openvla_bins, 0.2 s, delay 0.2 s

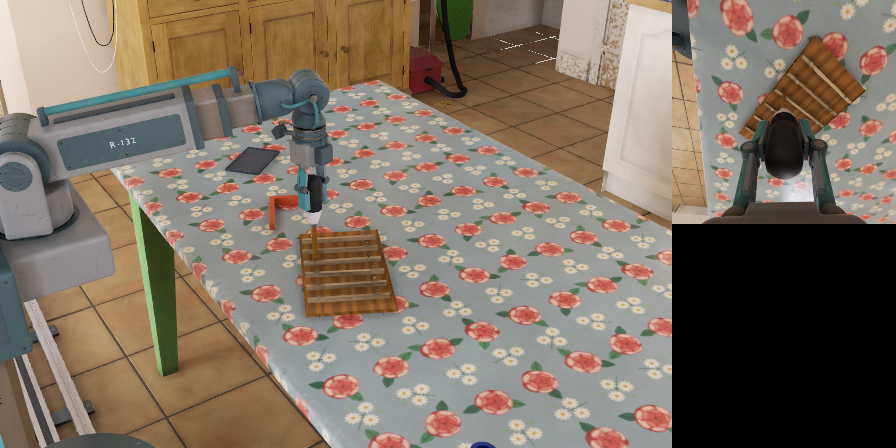R -47 -52 1596, 2 87 50, 69 -37 62, 36. Base. Camera 914, -2 -87 -50

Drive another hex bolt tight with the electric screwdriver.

128 128 128 128 128 128 54 128 128 128
